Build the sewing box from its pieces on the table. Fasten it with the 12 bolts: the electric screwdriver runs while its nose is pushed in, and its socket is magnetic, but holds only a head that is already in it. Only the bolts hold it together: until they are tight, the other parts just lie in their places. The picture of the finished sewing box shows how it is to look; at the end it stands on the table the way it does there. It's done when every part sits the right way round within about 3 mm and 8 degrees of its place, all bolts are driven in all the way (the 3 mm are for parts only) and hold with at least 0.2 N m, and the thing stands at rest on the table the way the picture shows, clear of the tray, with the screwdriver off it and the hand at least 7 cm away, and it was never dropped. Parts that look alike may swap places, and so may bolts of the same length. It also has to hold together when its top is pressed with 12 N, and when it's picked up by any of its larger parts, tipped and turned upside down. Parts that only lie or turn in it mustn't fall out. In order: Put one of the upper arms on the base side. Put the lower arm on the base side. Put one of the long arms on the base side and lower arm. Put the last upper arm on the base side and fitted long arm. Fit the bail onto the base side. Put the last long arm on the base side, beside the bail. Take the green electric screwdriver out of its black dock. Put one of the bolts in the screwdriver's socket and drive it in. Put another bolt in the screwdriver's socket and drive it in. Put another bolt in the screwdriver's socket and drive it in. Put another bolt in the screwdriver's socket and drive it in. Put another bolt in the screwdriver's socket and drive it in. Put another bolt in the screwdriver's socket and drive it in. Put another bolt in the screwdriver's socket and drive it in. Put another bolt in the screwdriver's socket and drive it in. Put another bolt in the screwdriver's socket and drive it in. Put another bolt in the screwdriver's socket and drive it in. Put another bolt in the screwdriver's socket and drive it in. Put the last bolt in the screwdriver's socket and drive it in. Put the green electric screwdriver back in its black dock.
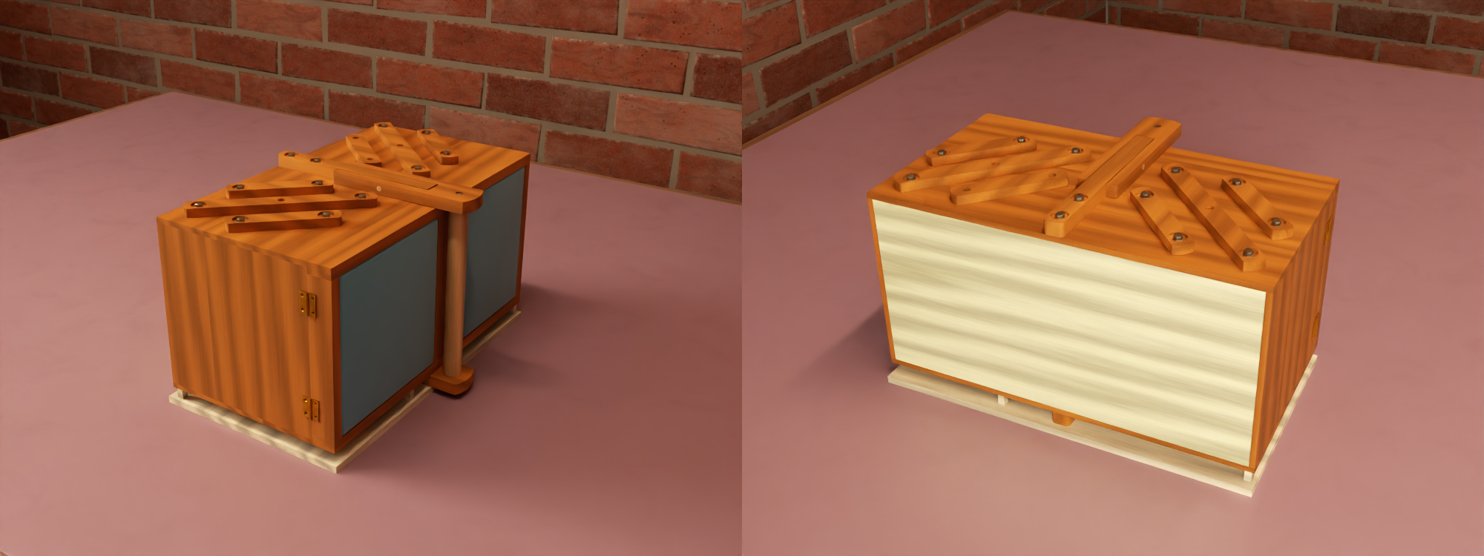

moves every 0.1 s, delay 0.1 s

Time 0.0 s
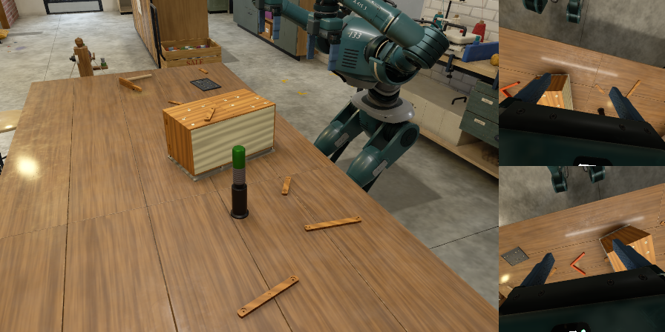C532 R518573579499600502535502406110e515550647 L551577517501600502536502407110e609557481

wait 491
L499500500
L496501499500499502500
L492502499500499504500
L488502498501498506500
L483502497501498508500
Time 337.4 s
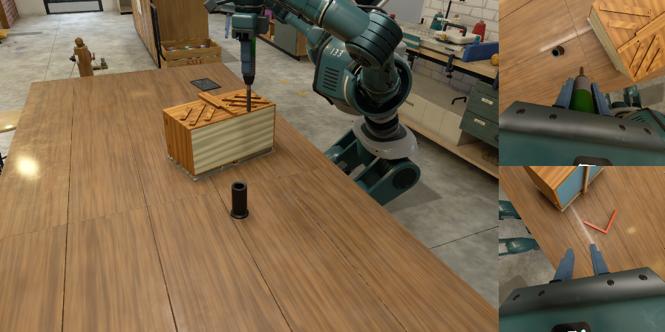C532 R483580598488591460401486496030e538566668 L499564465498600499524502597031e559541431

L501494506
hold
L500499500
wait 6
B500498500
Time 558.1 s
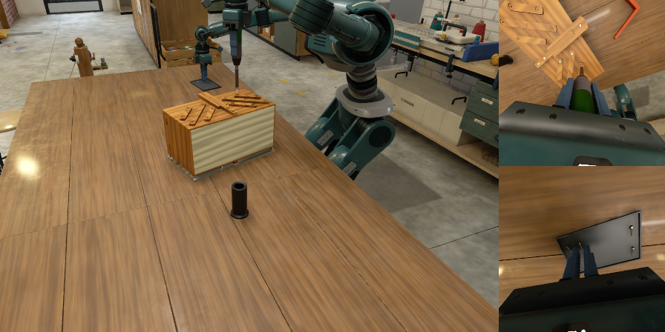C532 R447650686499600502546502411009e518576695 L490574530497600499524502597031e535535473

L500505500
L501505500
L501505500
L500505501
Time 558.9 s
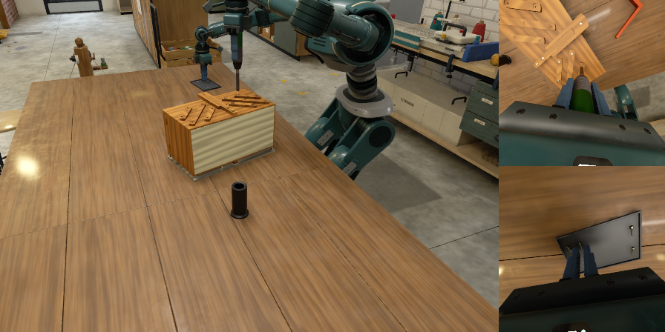C532 R447650686499600502546502411009e518576695 L490577530497600499524502597031e535537473

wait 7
L500500501
L500501501
L500503500
L500504499
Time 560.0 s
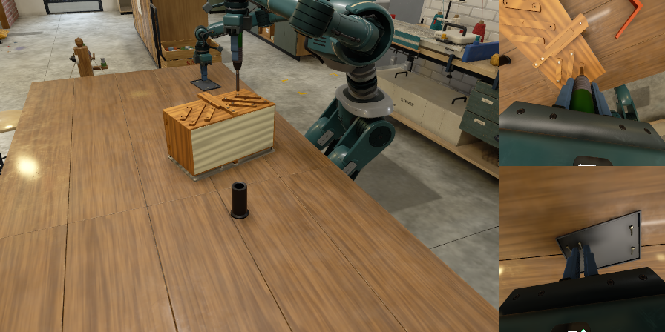C532 R447650686499600502546502411009e518576695 L490578530497600499524502597031e535537472

L500505499
L501505500
L501504500
L501505500
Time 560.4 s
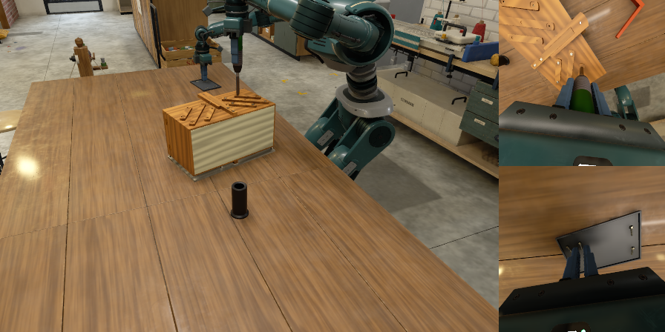C532 R447650686499600502546502411009e518576695 L490579530497600499524502597031e535538472

L501505501
L500504501
L499503501
L499504501
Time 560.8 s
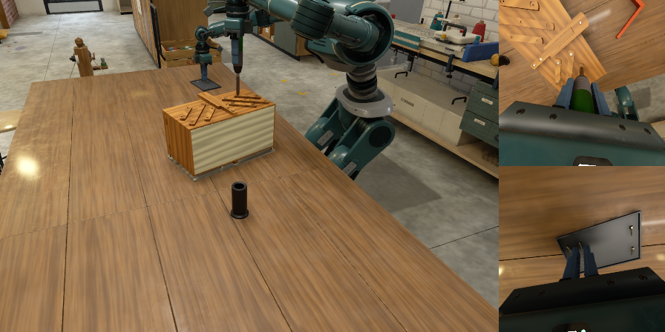C532 R447650686499600502546502411009e518576695 L491580530497600498524502597031e535538472

L499504500
L499504499
hold
L500504499
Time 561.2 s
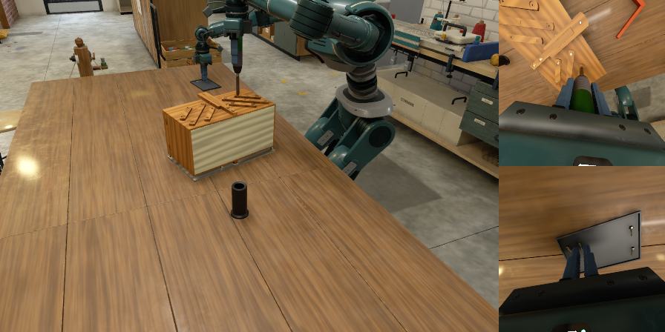C532 R447650686499600502546502411009e518576695 L490580530497600499524502597031e535538472

hold
L501504499
L501504500
L500504500
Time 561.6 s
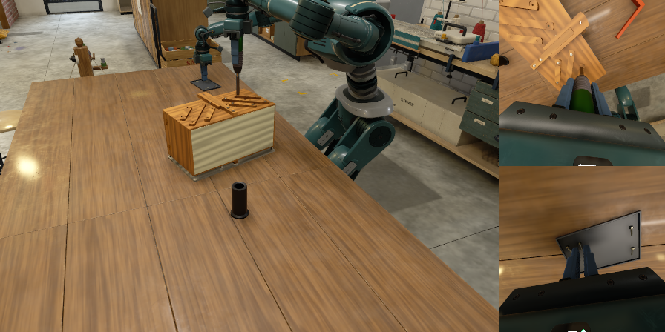C532 R447650686499600502546502411009e518576695 L490580530497600499524502597031e535538472

hold
hold
L500504500
hold
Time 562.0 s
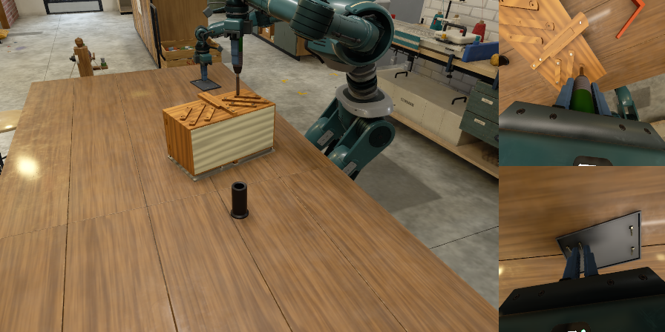C532 R447650686499600502546502411009e518576695 L490580530497600499524502597031e535538472

hold
Le488535500
L500504500
hold
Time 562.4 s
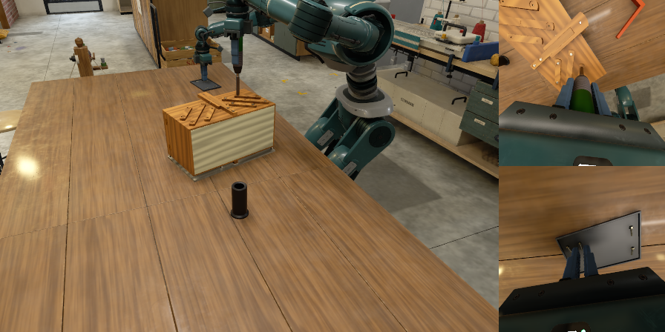C532 R447650687498600502546502411009e518576695 L491580531497600498524503597031e533543472

hold
L500504500
L500505500
L500506500
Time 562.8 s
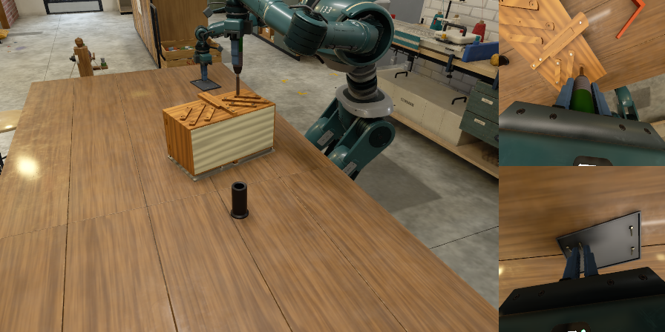C532 R447650687499600502546502411009e518576695 L490580530497600499524502597031e532547472

L500506500
L500506500
hold
L500506500
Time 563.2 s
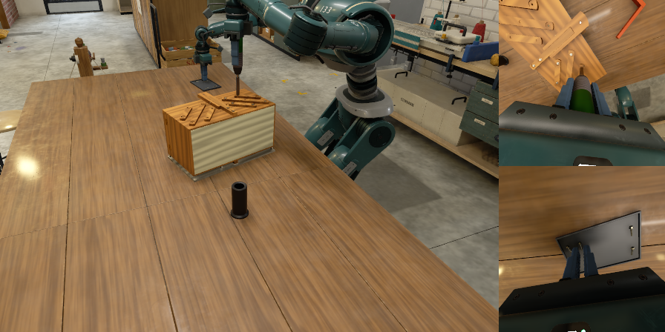C532 R447650686499600502546502411009e518576695 L490581530497600499524502597031e532547472

hold
hold
hold
hold
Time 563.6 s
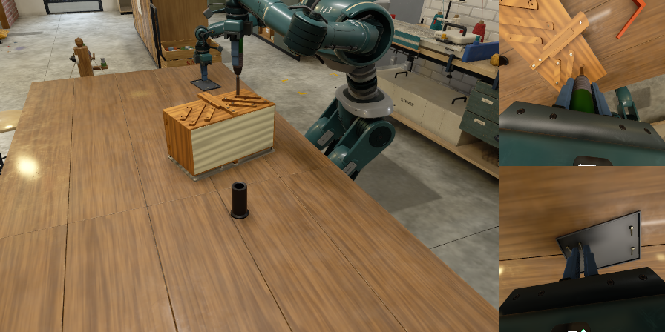C532 R447650686499600502546502411009e518576695 L490581530497600499524502597031e532547472

Le497511500
L500506500
L500507500
hold
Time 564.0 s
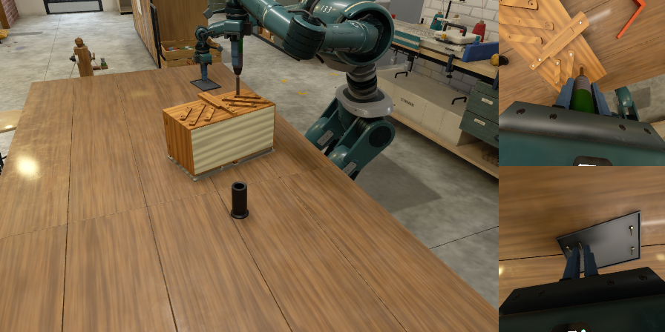C532 R447650686499600502546502411009e518576695 L490581530497600499524502597031e531549472

hold
hold
L500507500
hold
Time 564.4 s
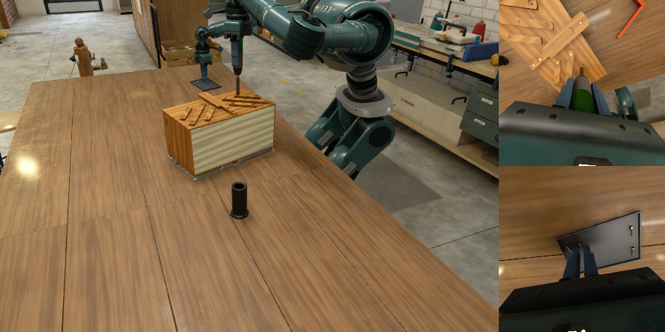C532 R447650686499600502546502411009e518576695 L490581530497600499524502597031e531549472

hold
hold
hold
L500507500
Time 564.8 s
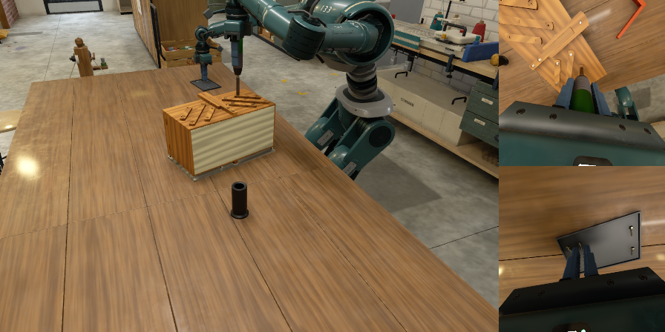C532 R447650686499600502546502411009e518576695 L490581530497600499524502597031e531549472

hold
hold
hold
L500507500
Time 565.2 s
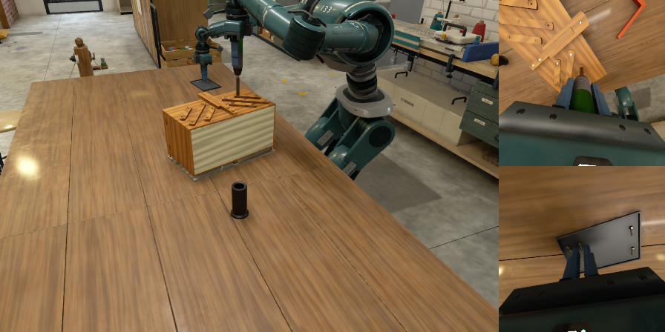C532 R447650686499600502546502411009e518576695 L490582530497600499524502597031e531549472

hold
hold
hold
L500507500
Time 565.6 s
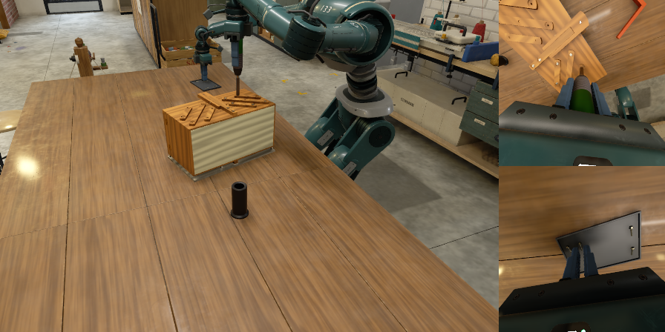C532 R447650686499600502546502411009e518576695 L490582530497600499524502597031e531549472

hold
hold
hold
L500507500
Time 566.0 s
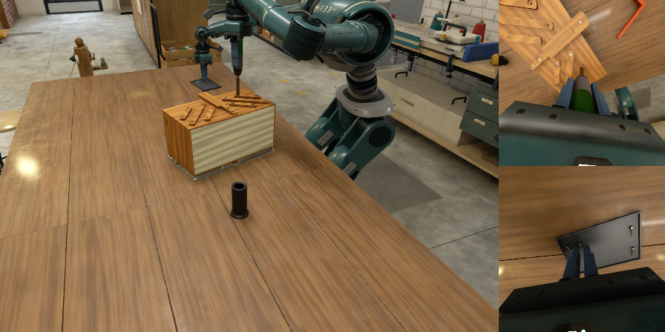C532 R447650686499600502546502411009e518576695 L490582530497600499524502597031e531549472

hold
hold
L500507500
hold
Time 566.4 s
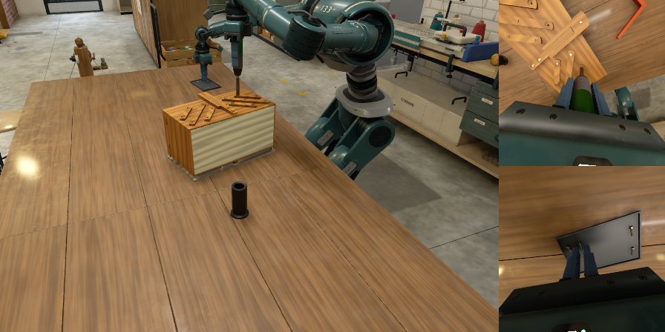C532 R447650686499600502546502411009e518576695 L490582530497600499524502597031e531549472

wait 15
R499502500500499500500
R499503499
R500504499500499500500
R500505500
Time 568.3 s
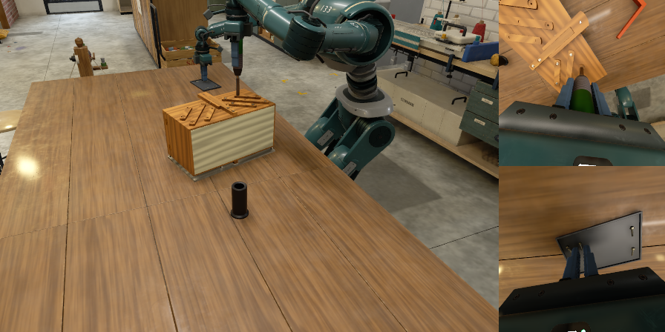C532 R447650686498600502547502412009e518576695 L490582530497600499524502597031e531549472

R500506500
R500506500
R499505500
R499504500
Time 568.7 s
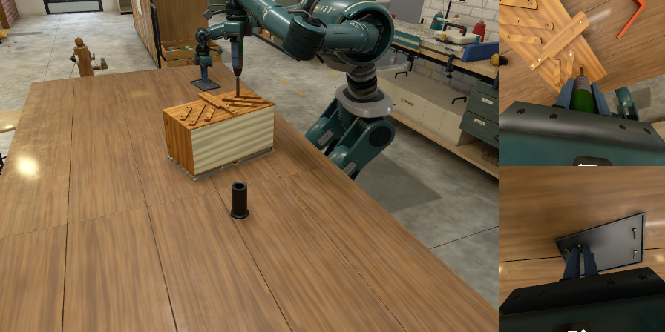C532 R447652686498600502547502412009e518577695 L490582530497600499524502597031e531549472

R500500500
hold
R499500499
hold
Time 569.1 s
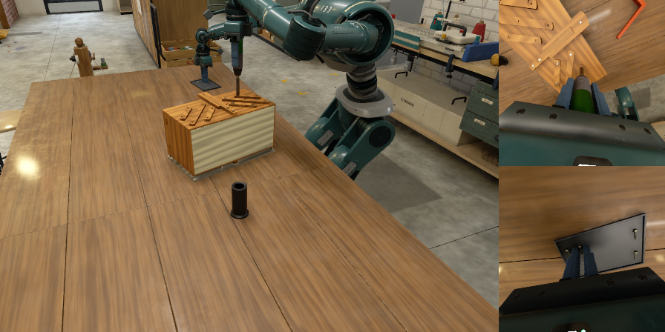C532 R447652687498600502547502412009e518577695 L490582530497600499524502597031e531549472

hold
hold
R499501500500500500491
hold
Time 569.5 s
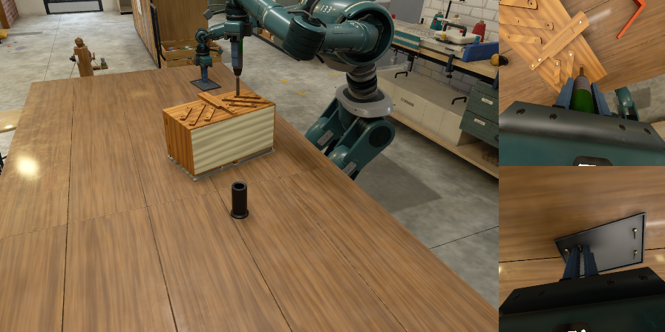C532 R447652686498600502547502412009e518577695 L490582530497600499524502597031e531549472

hold
hold
hold
hold
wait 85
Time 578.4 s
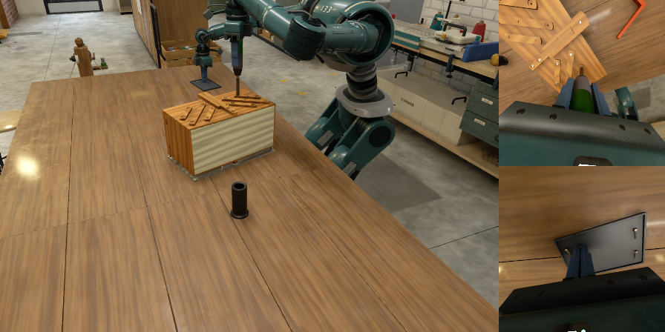C532 R447652686498600502547502412002e518577695 L490582530497600499524502597031e531549472

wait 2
R500499500 L500506500
R500494500 L500504500
R500487498 L500501500e502494499
R503480493500499500500 L500497500
R506478488499497500500 L500493500e503488500
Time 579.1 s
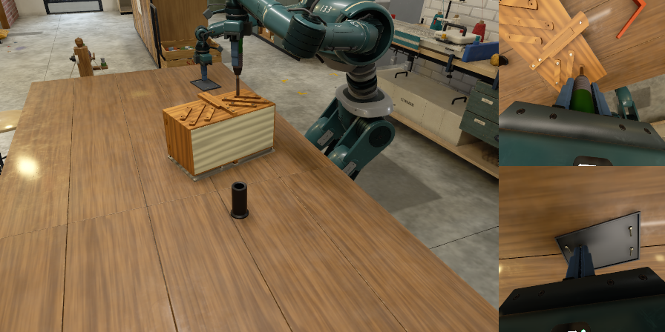C532 R448647685498600502548502412002e519575696 L490581530497600499524502597031e532547472

R506483485497493500500 L501489501e504484501
R507487481495486500500 L501482503e502482503
R509487474492477501500 L500479507
R511486470490471502500 L498480513e496479512
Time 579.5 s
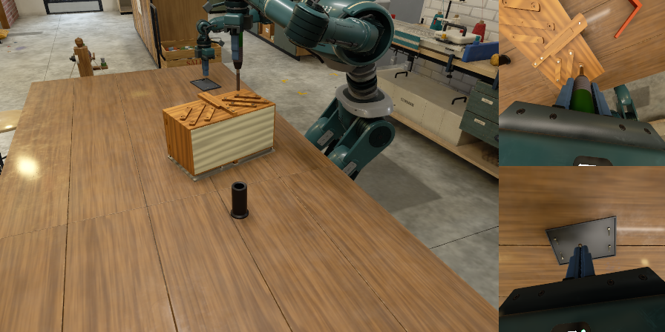C532 R450641678498600496561498421002e521573699 L491576531497600499524502597031e533542473

R512487469489468503500 L496483523
R511486470488467505500 L495486530e487482523
R510487471488467507500 L494489533
R509487471488467508500 L494490534
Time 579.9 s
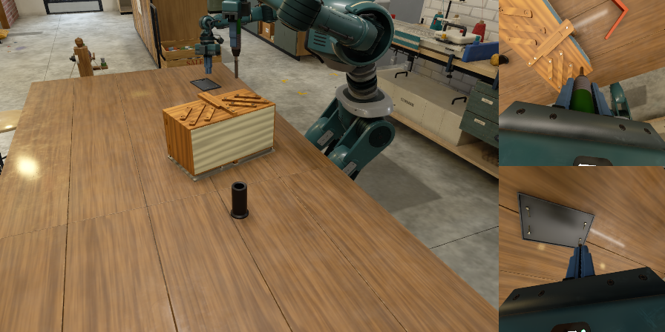C532 R455635665498598478591493460002e524572702 L489569542498600499524502597031e529534480

R509488473489467509500 L494491535
R509488474489468511500 L494490534
R509488476488469513500 L494489534
R509488477488469514500 L494489534
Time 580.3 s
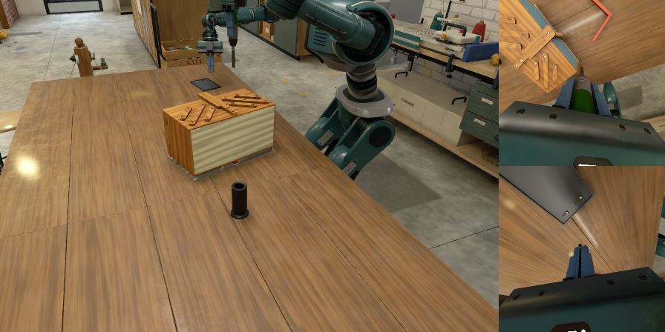C532 R459629654498592461599506508002e526573703 L486565557498600499524502597031e522530493

R508488478488469515500 L494490533
R509489478488470516500 L495490533
R509489478488471518500 L495490534
R509489478488472519500 L496490533
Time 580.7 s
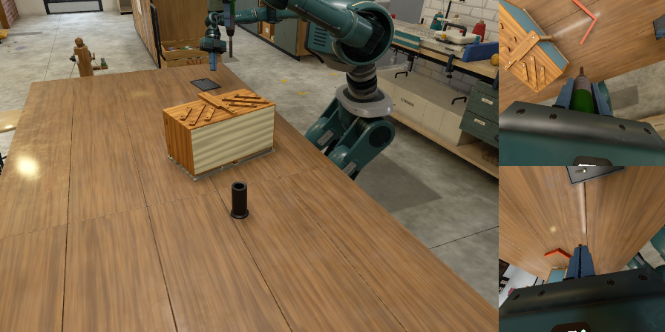C532 R462625644499583444582533548002e529574705 L483561572498600499524502597031e518527507

R508488478488473520500 L497491530
R508488478488474521500 L497492525
R508488477488475523500 L498493520
R508488478488476524500 L499494516
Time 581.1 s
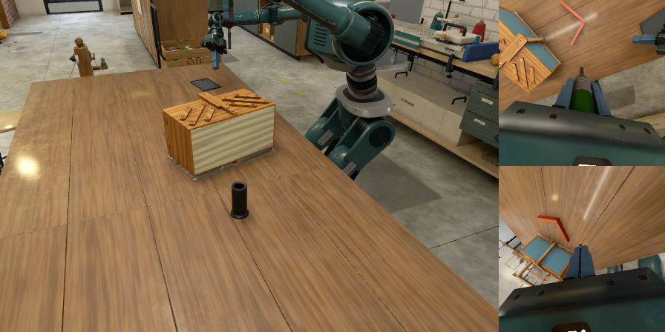C532 R465620634500572430543563565002e531576706 L482557584498600499524502597031e516524520

R508488478488477525500 L499496511
R508488478488478526500 L499498507
R508489478488479527500
R508488477488480528500e502506499 L500499501
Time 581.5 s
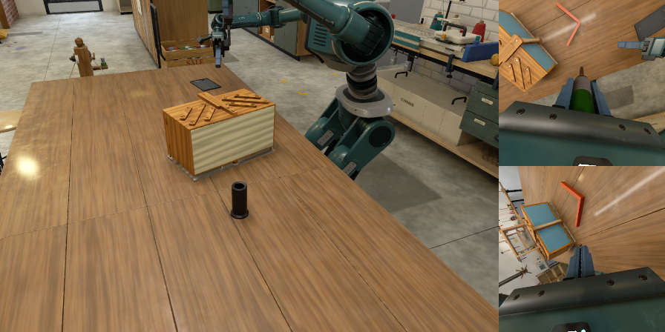C532 R468614624501558419492581558002e533579706 L481556588498600499524502597031e516523526

R508487477488481528500
R509487477488483529500
R509486476488485530500
R509485476488486531500
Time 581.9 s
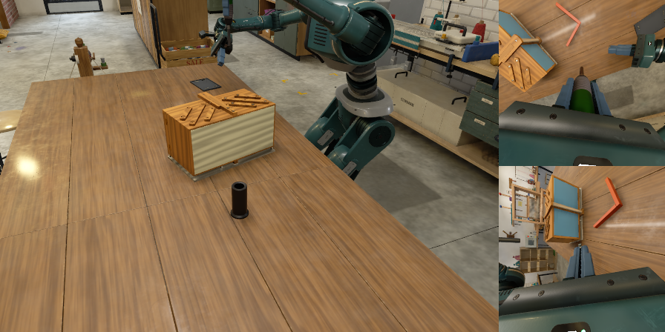C532 R471607611502542409439573532002e534585705 L481556589497600499524502597031e516523526

R509485475488487531500
R510485474488488532500
R511484472488489532500
R511483471488491532500
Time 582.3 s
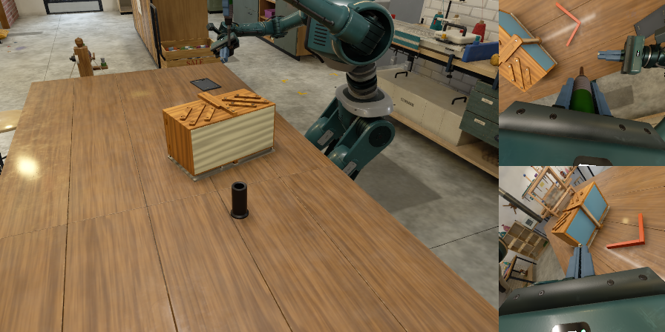C532 R476599600503526404408538507002e534592701 L481556588498600499524502597031e516523526

R511483471489493529500
R510485474491495524500
R507489481494497516500
R504494489497499509500
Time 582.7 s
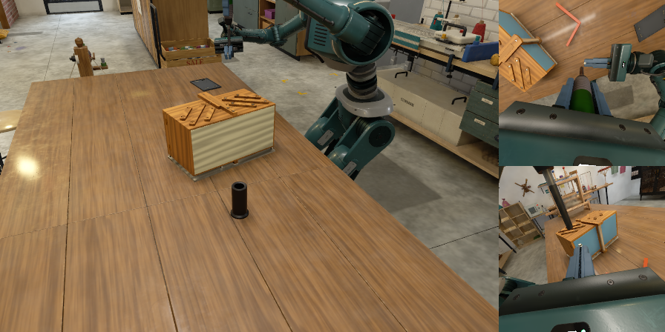C532 R480592588504514401400503497002e533599696 L481556588498600499524502597031e516523526

R502497495
hold
hold
hold
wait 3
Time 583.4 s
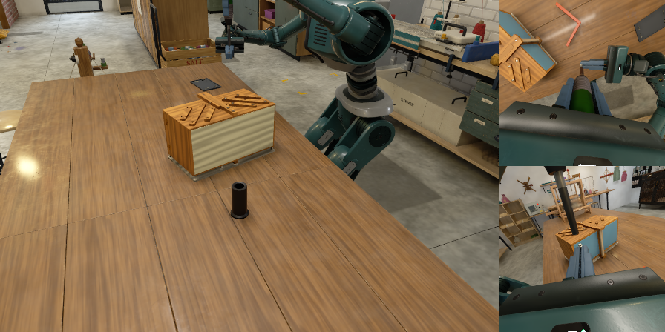C532 R480591587504514401400500496002e533600696 L481556588498600499524502597031e516523526

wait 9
L500502500
L500505499
L500509499
L500512499
L500511499
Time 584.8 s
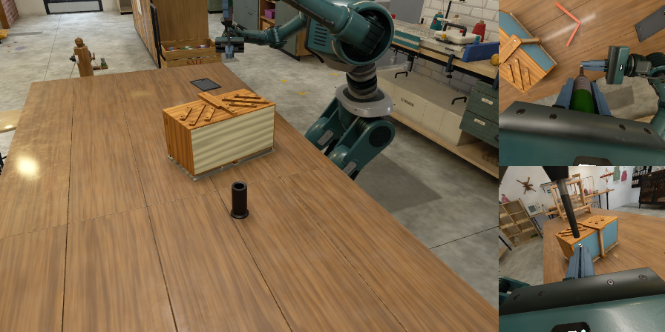C532 R480591587504514401400500496002e533600696 L481558588497600499524502597031e515524525

L500507500
L500504500
L500505500
L500505500
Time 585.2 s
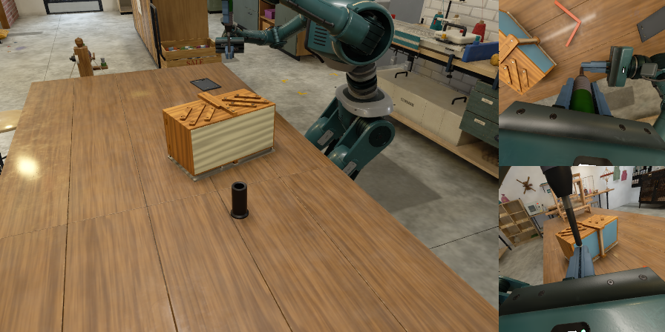C532 R480592587504514401400501496002e533600696 L481562588498600499524502597031e515526524

R500497500 L500505500
L500505500
L500505500
hold
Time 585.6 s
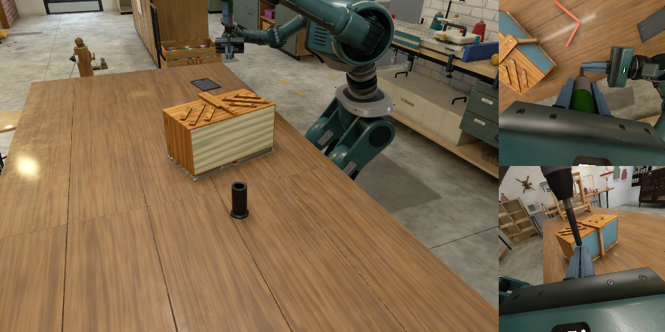C532 R480592587504515401400501497001e533600696 L481563588497600499524502597031e514526524

L500504499
R500498500498500500500
L500504499
L500502500
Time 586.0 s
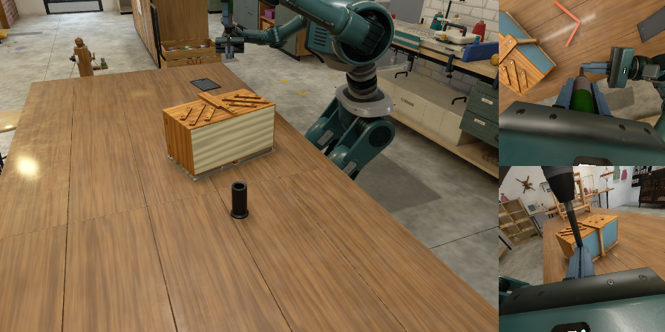C532 R480592587504514401400500497002e533600696 L481563588497600499524501597031e514527524

L500498500
hold
L500500500
hold
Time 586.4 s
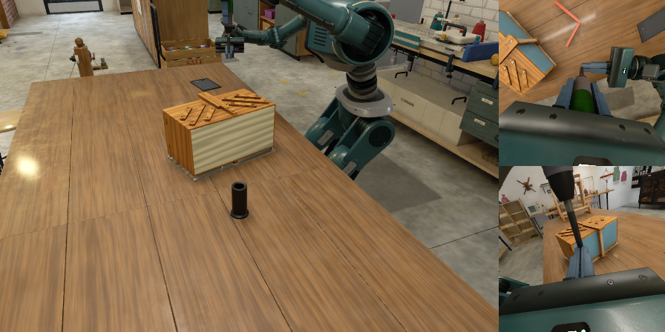C532 R480592587503513401400500497001e533600696 L481562588497600499524501597031e514526524

hold
hold
hold
hold
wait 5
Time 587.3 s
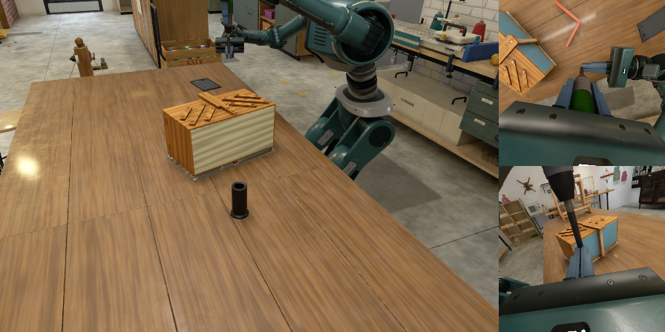C532 R480592587504513401400500496001e533600695 L481562588498600499524501597031e514526524

hold
hold
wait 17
R500499500500500500514
R500499500500500500506
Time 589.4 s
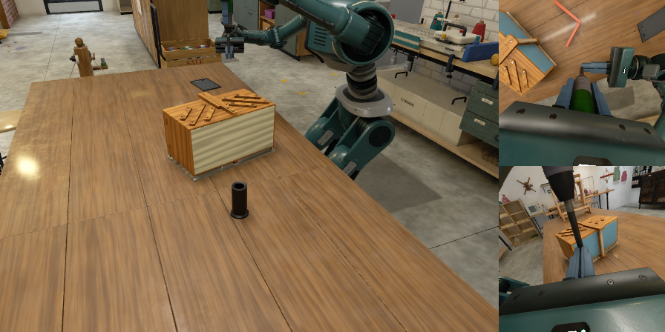C532 R480592587504514401400501496006e533600696 L481562588498600499524502597031e514526524

hold
hold
R501500500499500500506 L501499500
R501503500 L501497500
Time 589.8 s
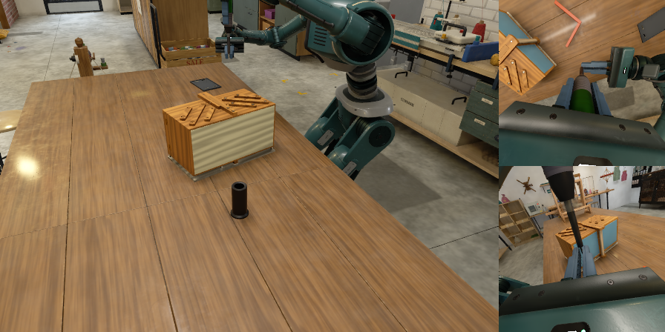C532 R480592587504514401400500496005e533600696 L481562588498600499524502597031e514526524

R501505501500500500500 L501493500
R500506501 L500488500
R500505504 L500484500
R501502511 L500480500e507488506
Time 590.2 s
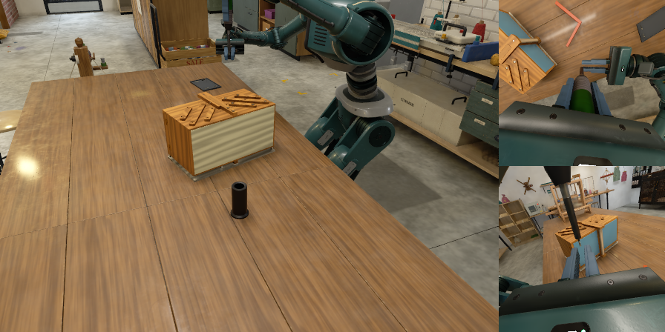C532 R481593588504513401400500496011e534601696 L481559588498600499524502597031e515525525

R500502521 L502482496e509484501
R497505531 L506490488
R495507532501500498497 L509498480e506494476
R495507521502501495506 L510503474
